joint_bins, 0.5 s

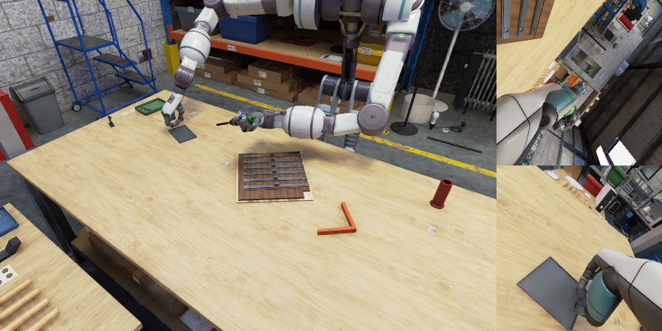R joints 0 87 -17 96 49 -37 51, 512 -704 40, -15 -6 -99, 93 -36 -12, 0, tips 24 49 133, 28 65 135, 9 55 83. L joints 58 4 -88 86 -77 -78 -97, 630 -250 294, 43 -25 87, -90 -9 42, 0, tips 85 -117 98, 31 -59 102, 7 -51 91. Torso joints 518. Base. Camera 1591 313 844, -70 -39 -60, -47 88 -3

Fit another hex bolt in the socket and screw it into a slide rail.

182 90 123 115 167 50 83 0 128 128 128 128 128 128 128 128 128 128 128 128 128 128 128 128 0 128 128 128 128 128 128 128 128 128 128 128 128 128
